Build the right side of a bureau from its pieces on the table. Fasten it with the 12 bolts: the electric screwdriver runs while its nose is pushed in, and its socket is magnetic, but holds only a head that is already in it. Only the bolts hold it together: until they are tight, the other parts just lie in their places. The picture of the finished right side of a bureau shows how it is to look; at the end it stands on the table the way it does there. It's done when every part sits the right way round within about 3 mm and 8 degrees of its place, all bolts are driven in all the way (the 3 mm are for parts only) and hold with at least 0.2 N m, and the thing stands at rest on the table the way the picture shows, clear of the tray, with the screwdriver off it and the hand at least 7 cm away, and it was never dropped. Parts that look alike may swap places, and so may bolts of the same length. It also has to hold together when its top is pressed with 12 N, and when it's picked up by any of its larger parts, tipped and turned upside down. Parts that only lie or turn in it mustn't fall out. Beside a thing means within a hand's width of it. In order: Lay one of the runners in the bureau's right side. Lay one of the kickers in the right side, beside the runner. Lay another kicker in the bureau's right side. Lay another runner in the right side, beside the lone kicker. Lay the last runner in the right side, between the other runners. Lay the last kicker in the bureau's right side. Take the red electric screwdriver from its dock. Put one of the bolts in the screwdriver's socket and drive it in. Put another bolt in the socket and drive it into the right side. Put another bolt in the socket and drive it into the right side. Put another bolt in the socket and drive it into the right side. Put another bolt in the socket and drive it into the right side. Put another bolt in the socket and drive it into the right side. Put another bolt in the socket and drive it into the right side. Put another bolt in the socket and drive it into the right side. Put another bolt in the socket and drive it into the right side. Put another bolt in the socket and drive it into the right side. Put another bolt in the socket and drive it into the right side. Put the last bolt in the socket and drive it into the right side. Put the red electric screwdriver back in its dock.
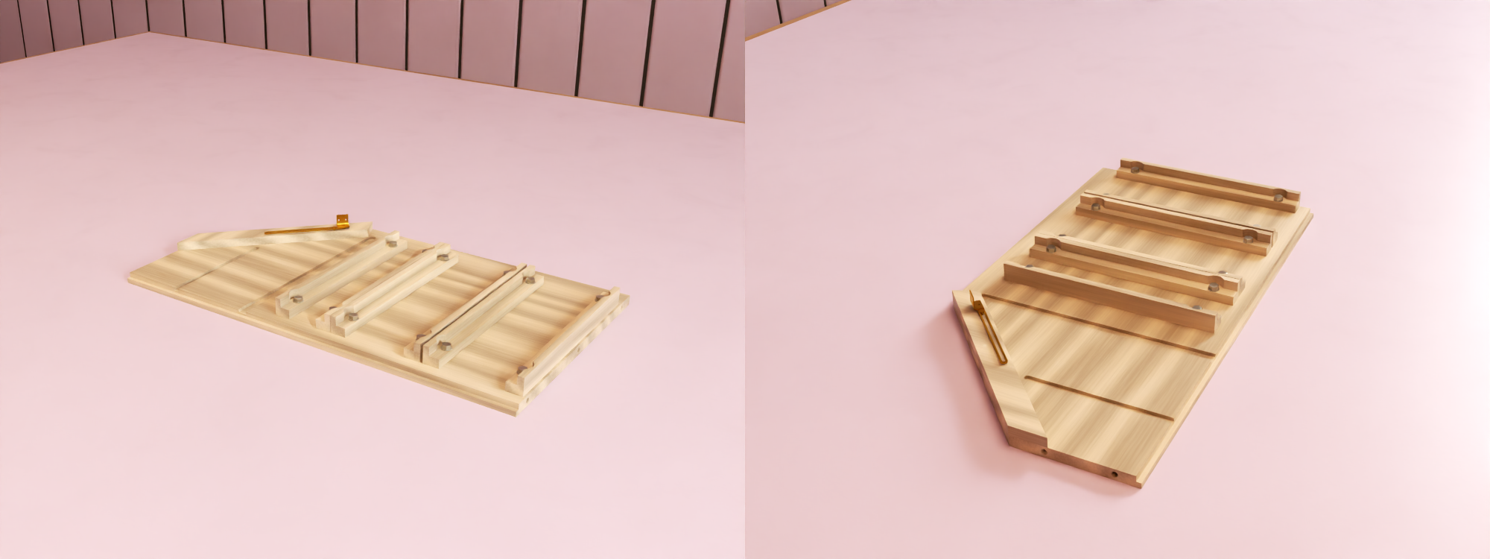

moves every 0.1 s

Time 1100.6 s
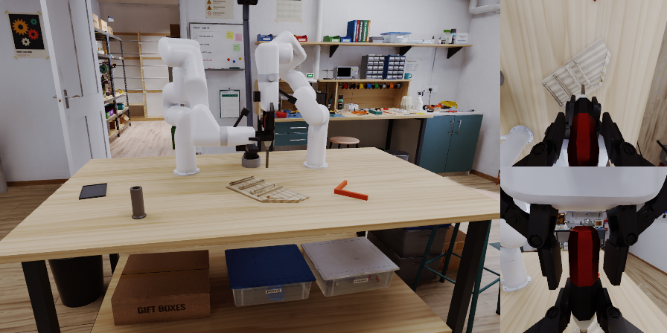C517 R517560548600500508508500400029e429480607 L515550547502600500516500401051e540493650

L501479499
L502471499
L502466500
R496499498500501500500 L507465501
R490499495500502501500 L518468502
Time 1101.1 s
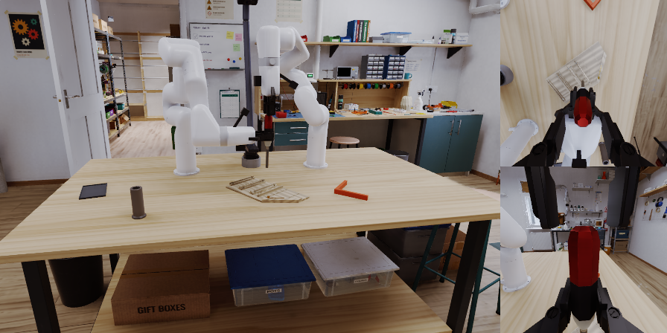C517 R516560548600500508508500400029e429480608 L516536547502600499516499401051e544491648

R479498489500503502500e510500513 L527476503
R467496483500505502500 L532482505
R458495479500507502500 L532489506
R456494479500507502500e508501510 L524492505
R454494477500507503500 L513496504
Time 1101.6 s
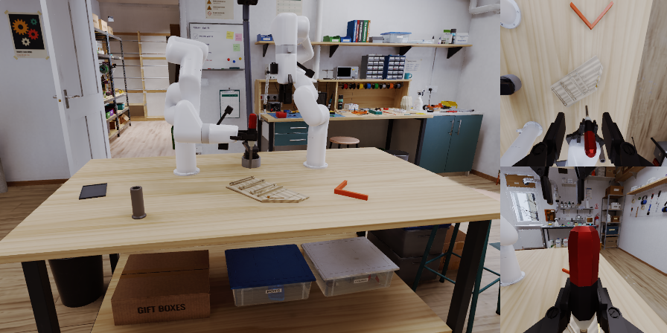C517 R499558539600504497497501400029e436480615 L531527549501600500516500401051e548488651

R452495477500508503500
R452495477500508502500e494499496
R451497478500508501500
R451496478500508501500
R452495479500508501500
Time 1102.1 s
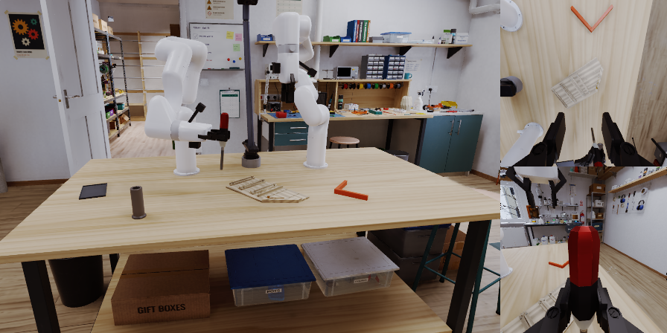C517 R473556527598508483482500402029e433480614 L533526550502600500516500401051e548488651

R452493478500508500500 L500500500
R451495477500509500500
R451495476500509500500
R452495476500508500500
R450495476499508499500
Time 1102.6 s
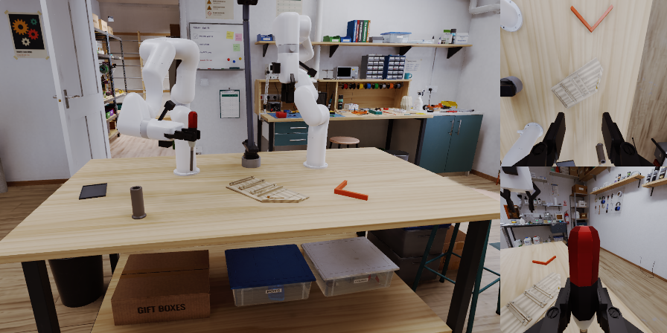C517 R447553515594508467467500406029e423479608 L533526550502600500516500401051e548488651

R452495478499508499500
R452496477499509498500
R453495477499508498500e471505492
R453495477499508498500
R452494476499508497500
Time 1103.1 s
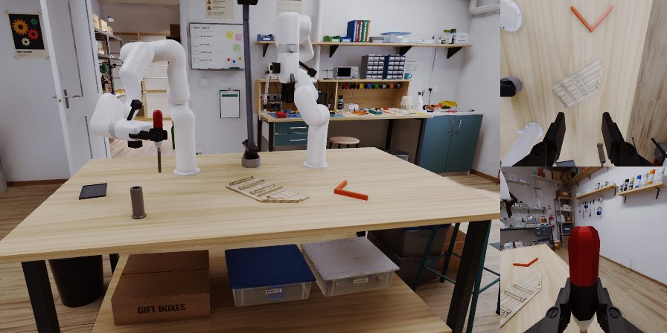C517 R422551503589504454454500411029e407482604 L533526550502600500516500401051e548488651

R457498479499507497500
R465504484499506498500
R475512489499505498500
R485521494e481510491
R494526498
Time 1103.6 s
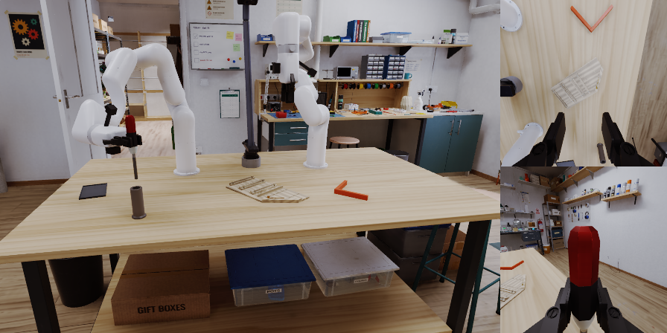C517 R405556496584500446446501416029e392487600 L533526550502600500516500401051e548488651

R498525499
R500525499
R501526499
R501530500e485512490
R501533501
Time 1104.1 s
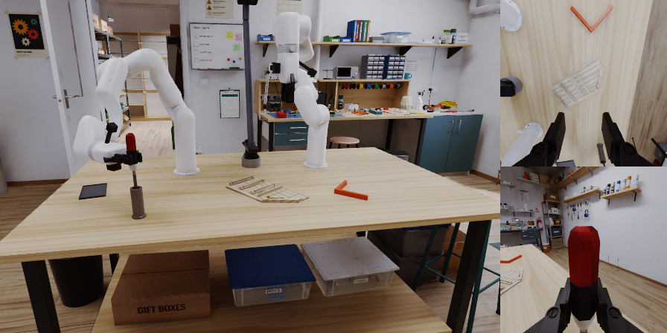C517 R404570495584500446446501416029e383493595 L533526550502600500516500401051e548488651

R500532501
R500527501e481516497
R500522501
R500515501
R500510500
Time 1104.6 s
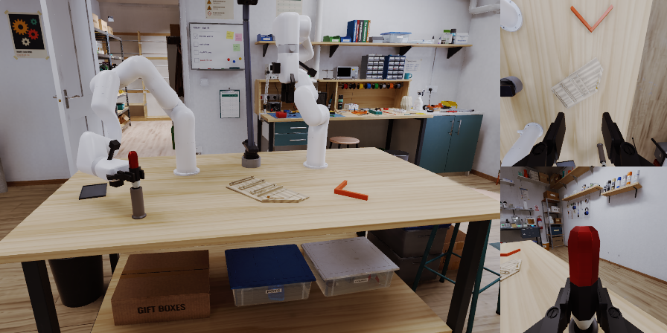C517 R405584496584499446446501416029e374501593 L533526550502600500516500401051e548488651

R500508500
R500506500
R500504499
hold
hold
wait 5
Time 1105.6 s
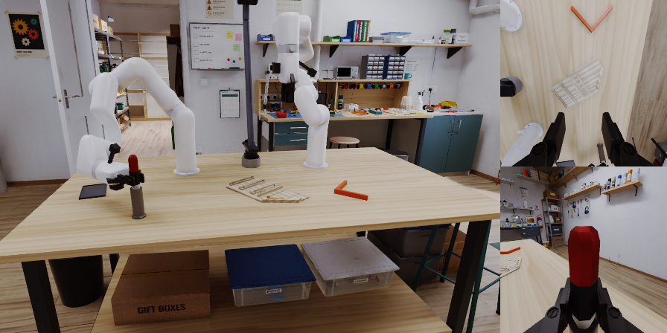C517 R404586496584500446446501416029e373503592 L533526550502600500516500401051e548488651

R501501498500501500521
hold
hold
hold
hold
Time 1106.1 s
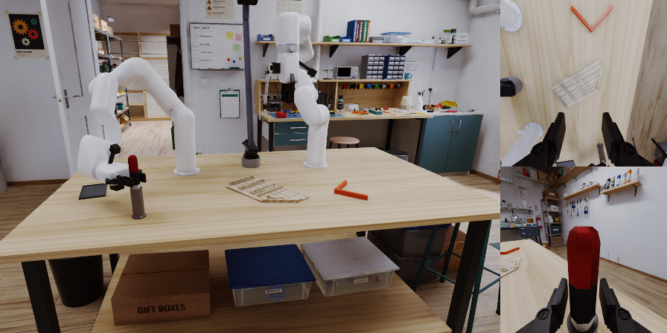C517 R405586495584500446446501416048e373503592 L533526550502600500516500401051e548488651

hold
hold
hold
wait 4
R498500502
R494500505
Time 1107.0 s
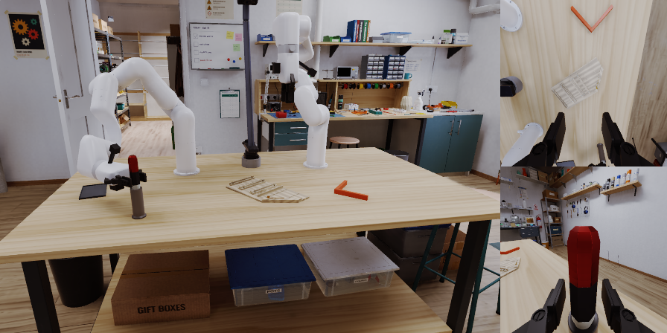C517 R404587496584500445445501416050e373503592 L533526550502600500516500401051e548488651

R486499509
R479499513e492503512
R474499515
R474501517
R479499514
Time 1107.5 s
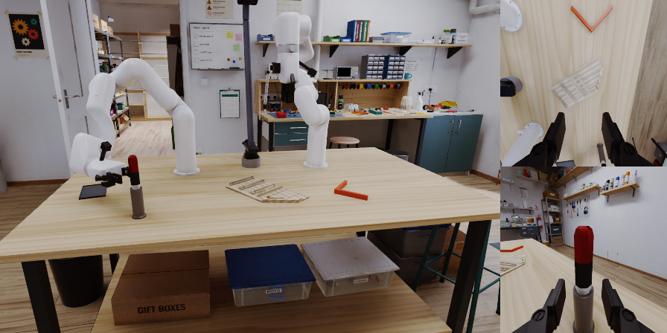C517 R393586503584500445445501416050e370503597 L533526550502600500516500401051e548488651

R485501510
R493499505
R497500502
hold
hold
